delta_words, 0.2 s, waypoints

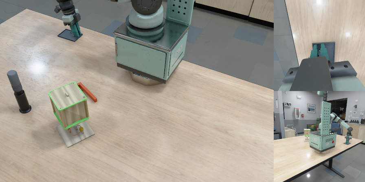R -313 875 1343, 20 98 -7, -34 0 -94, 12. Camera 893, 1 70 72, 100 -1 0

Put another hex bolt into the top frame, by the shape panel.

R left 1 near 2 cw 17
